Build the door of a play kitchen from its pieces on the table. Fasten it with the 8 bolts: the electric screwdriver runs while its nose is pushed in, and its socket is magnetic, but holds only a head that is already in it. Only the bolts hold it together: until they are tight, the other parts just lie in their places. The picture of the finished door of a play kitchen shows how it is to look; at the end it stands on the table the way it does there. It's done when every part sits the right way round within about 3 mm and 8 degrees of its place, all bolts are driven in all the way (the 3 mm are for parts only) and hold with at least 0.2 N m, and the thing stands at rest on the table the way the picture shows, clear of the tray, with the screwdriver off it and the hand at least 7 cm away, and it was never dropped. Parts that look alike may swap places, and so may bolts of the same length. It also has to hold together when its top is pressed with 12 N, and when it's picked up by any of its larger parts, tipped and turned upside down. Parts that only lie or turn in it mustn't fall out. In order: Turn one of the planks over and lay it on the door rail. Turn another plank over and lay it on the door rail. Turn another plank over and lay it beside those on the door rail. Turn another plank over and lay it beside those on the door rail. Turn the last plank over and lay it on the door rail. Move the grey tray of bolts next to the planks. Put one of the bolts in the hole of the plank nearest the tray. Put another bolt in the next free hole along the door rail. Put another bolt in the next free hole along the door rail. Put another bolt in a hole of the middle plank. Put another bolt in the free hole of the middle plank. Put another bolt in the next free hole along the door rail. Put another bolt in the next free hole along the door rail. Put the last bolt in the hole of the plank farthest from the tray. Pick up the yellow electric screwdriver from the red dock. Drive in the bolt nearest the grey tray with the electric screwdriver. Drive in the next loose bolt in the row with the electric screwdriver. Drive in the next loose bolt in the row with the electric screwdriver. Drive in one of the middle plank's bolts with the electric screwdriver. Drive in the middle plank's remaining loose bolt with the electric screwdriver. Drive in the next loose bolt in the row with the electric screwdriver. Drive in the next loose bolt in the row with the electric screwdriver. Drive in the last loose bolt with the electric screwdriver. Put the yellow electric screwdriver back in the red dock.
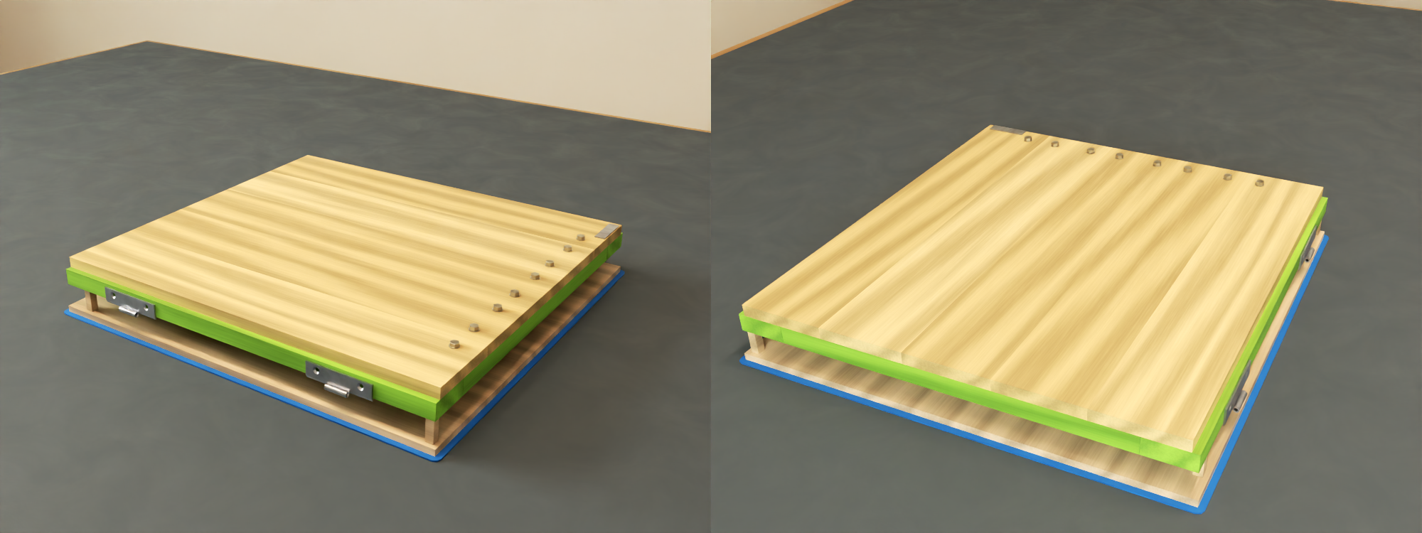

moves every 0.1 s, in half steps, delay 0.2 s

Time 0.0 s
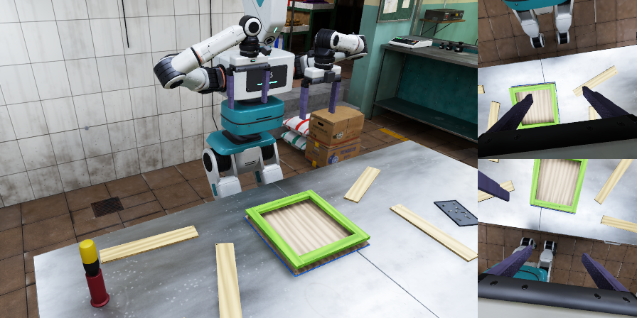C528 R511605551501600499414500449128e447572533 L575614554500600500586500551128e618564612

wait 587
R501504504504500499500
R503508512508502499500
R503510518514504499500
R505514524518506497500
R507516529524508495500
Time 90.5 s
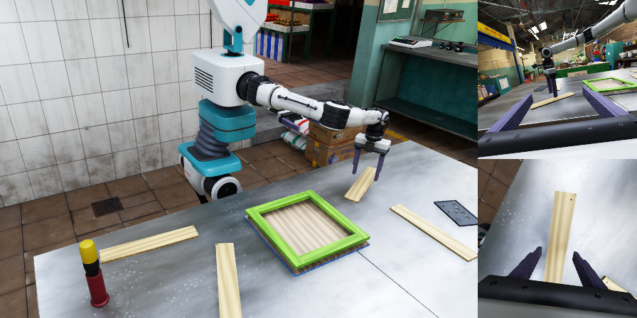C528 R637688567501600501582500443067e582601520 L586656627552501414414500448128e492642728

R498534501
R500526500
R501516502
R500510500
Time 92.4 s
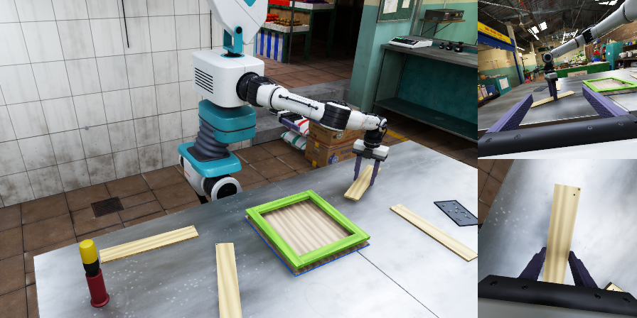C528 R636691567501600502583500444056e581602519 L586656627552501414414500448128e492642728

R481462512500472500500
R479468513500468500500
R477470513500466500500
R480468514501468502500
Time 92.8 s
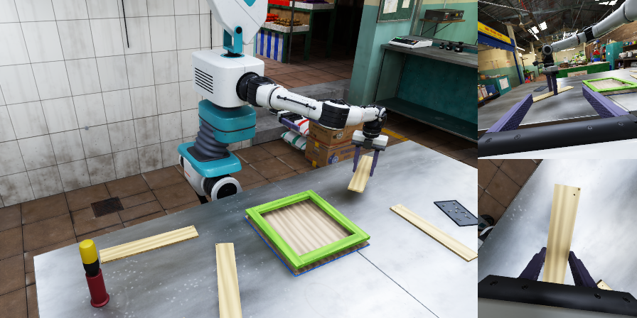C528 R633682569501600502592500460056e579600517 L586656627552501414414500448128e492642728

R480468514499468503500
R479470513498466501500
R479470513500466500500
R477470513500468500500
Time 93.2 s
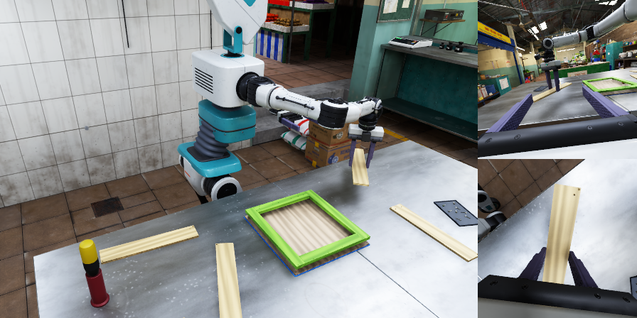C528 R628675573500600502599500485056e578599516 L586656627552501414414500448128e492642728

R478470515500468500500
R478470515500468500500
R478470515500466500500e500488500
R478470515500466500500
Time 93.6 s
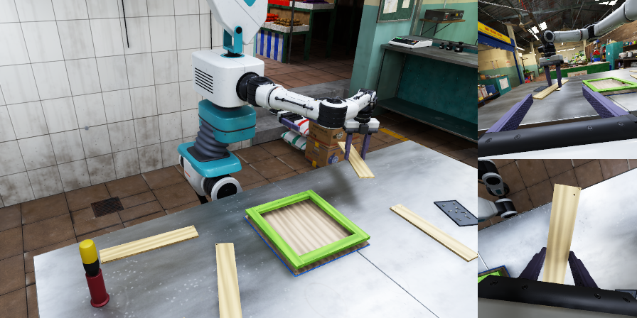C528 R624668576501600502599499510056e578598515 L586656627552501414414500448128e492642728

R478470515501468502500
R477470513499468503500
R480470514500468500500
R481474512500472500500
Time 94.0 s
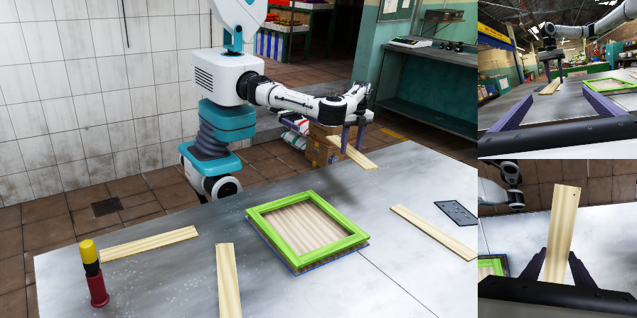C528 R619662579500600502594500535056e578596515 L586656627552501414414500448128e492642728

R486482508500482500500
R494488507500490500500
R497494503
R498498501500498500500
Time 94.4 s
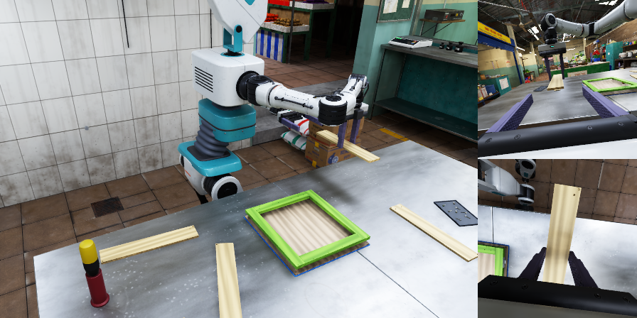C528 R615657581500600501586500550056e578596516 L586656627552501414414500448128e492642728

R500500500
hold
hold
hold
hold
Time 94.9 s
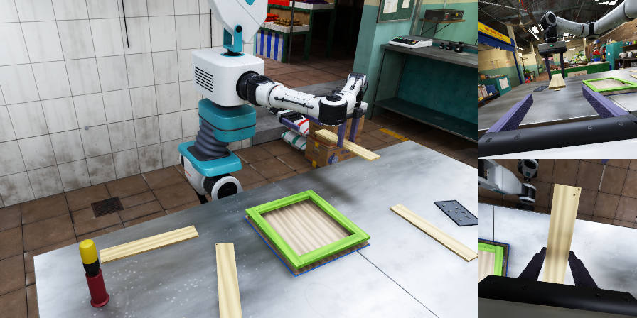C528 R615657581500600501585500552056e578596516 L586656627552501414414500448128e492642728

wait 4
L503500497500500500460
L509500486500500500460
L518500469499500498460
L527500455
L534500446500500500463
L534500446
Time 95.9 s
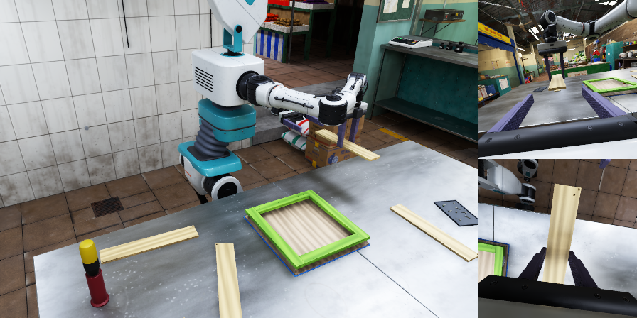C528 R615657581500600501585500552056e578596516 L588656624551500414414500449113e494643726

L530502450
L524502456
L521502466
L516502476
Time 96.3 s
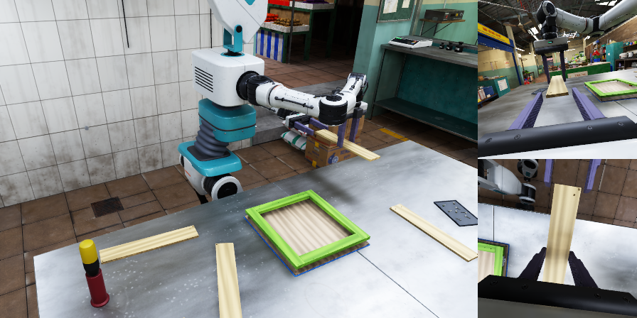C528 R615657581500600501585500552056e578596516 L596656611551500414414501449076e505645715

L509500486
hold
hold
L500500500500500500460
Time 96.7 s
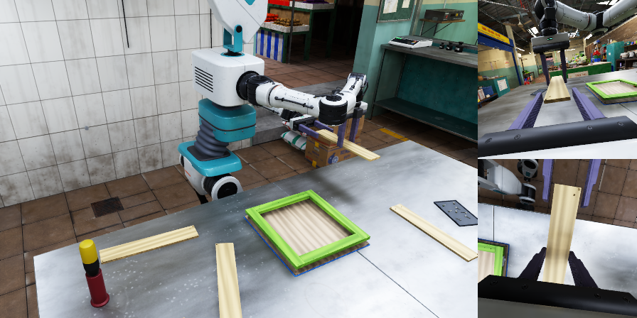C528 R615657581500600501585500552056e578596516 L599656606551500414414501449076e507645711

L500500500500500500460
L500500500500500500460
hold
L500500500500500500460
L500500500500500500490
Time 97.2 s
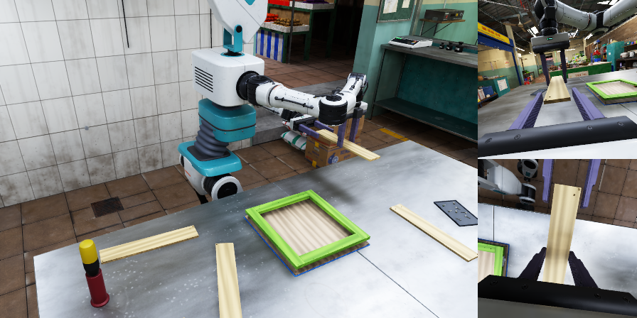C528 R615657581500600501585500552056e578596516 L599656606551500414414501449057e507645711

L500500500500500500490
L498500501500500500490
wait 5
L500500500
hold
hold
hold
hold
R500500500500500500524
hold
hold
hold
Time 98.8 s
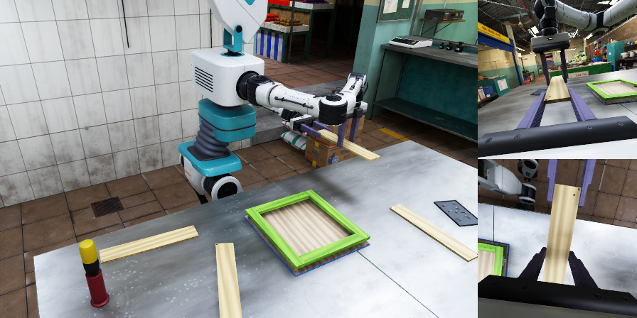C528 R615657581500600501585500553056e578596516 L599656606552500414414501448056e507645711

hold
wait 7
R500498500
R500486500 L500500500
R499468498
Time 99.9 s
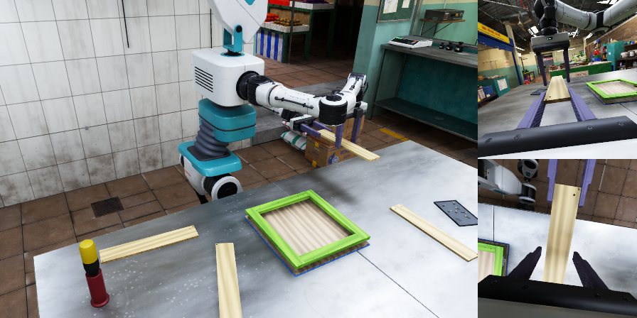C528 R615657581500600501585500552080e578596516 L599656606551501414414501449056e507645712

R499454498
R499448498 L500498500498500501500
R500462500 L500498500492500507500
R498484501500502500500 L500500500486500519500e506496504
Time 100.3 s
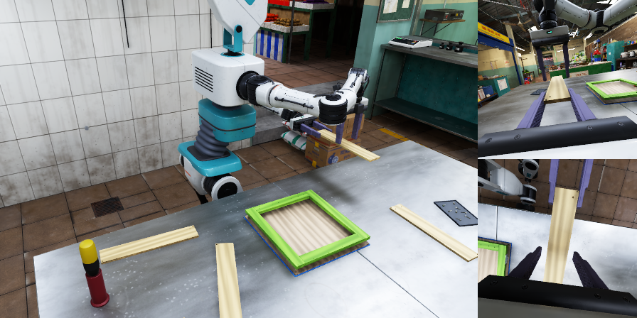C528 R615649581500600501585499553080e578594516 L599657606551501414414500449056e507645712

R500496500e500494500 L500500500476500537500
L500498500466500556500e509486507
R500500500e500496500 L499500498460500567500
L500502500457500571500
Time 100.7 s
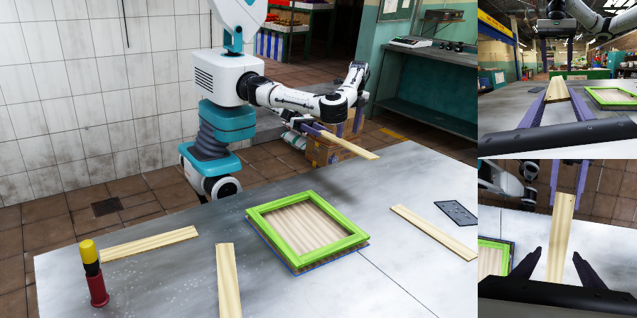C528 R615645581500600501586499552080e579594516 L599656606552500414417475450056e509643712

L501498502455502571500
L500502500456502573500
L502498499454500574500
L499498498454500574500
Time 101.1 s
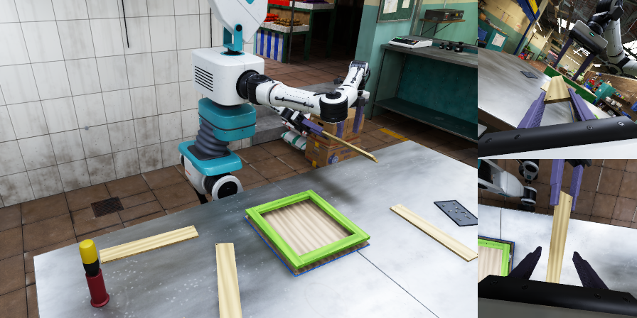C528 R615645581500600501586499552080e579593516 L599656606551500414446422468056e511639713

L500500500454500574500
L500498500455500576500
L500498500455500576500
L500500500454502574500
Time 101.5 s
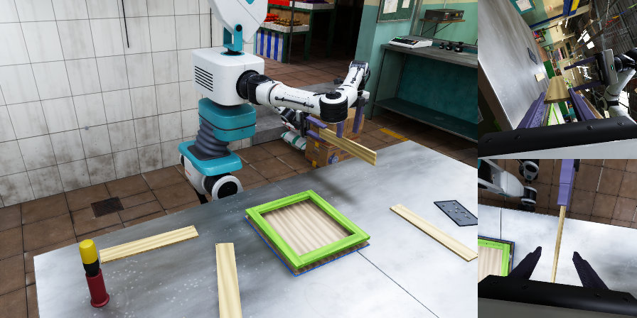C528 R615645581500600501586499552080e579593516 L599656606551499414492400496056e512636714

L500498500453502572500e519476505
Re500500500 L500498500456500573500
L500500500456500573500
L500498500455502571500
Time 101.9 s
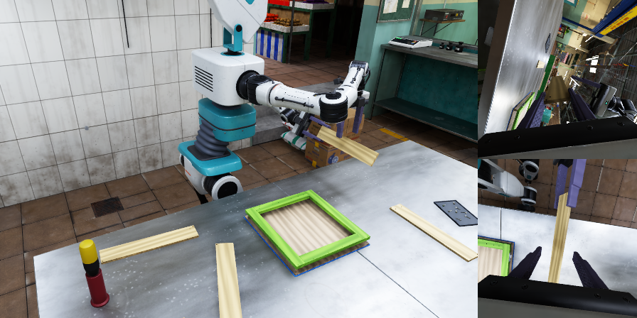C528 R615646581500600501586499552080e579594517 L600656607551499414553421532056e516630715

L501502502457502571500
L500498500460500567500
L497498499469500551500
L499500498478500532500
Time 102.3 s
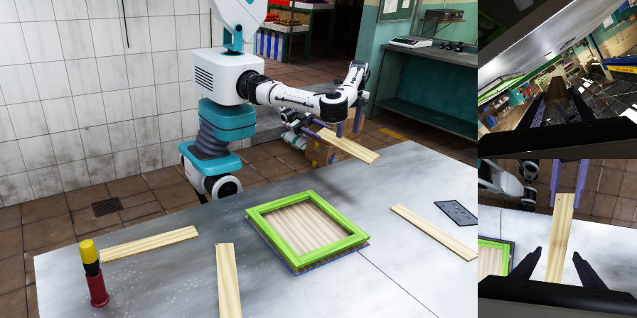C528 R615645581500600501586499552080e579593516 L600657607551499414583474550056e519625715

L500500500490500517500
L500500500
hold
hold
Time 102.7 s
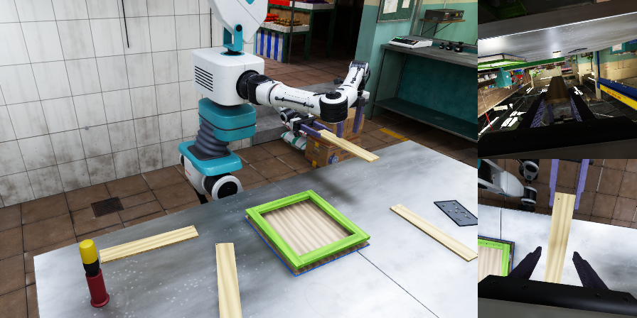C528 R615645581500600501586499552080e579593516 L600657607552500414586500552056e519624715

hold
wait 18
R500504500500500500488
R498512501
R498524501
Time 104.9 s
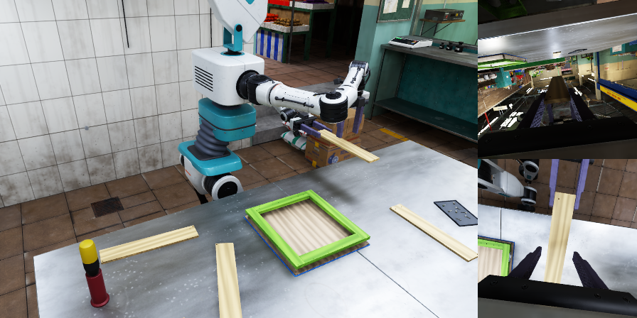C528 R615645581500600501586499552080e578593516 L600657607552500414586499552056e519624715

R500538500501498502500
R502542499
R501536497503500501500
R500524500
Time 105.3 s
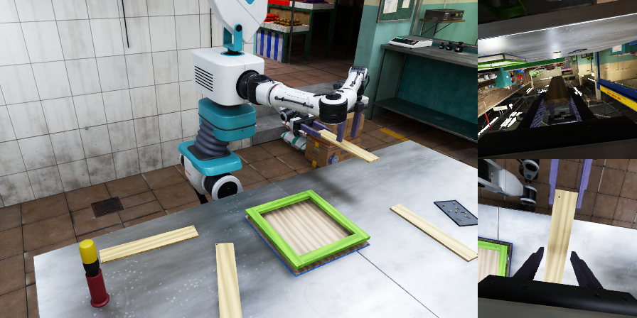C528 R615653581499600502585500552068e578595516 L600657607552500414586499552056e519624715

R498514501
R498506501
hold
hold
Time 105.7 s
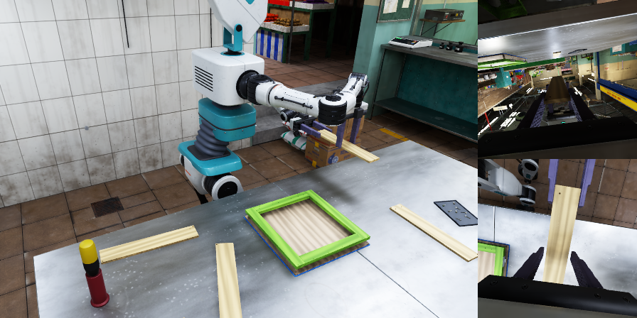C528 R615656581499600503585500552068e577595515 L600657607552500414586499552056e519624715

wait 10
R501500502500500500460
R501500502500500500460
R500500500500500500460
R500500500500500500460
R500500500500500500490
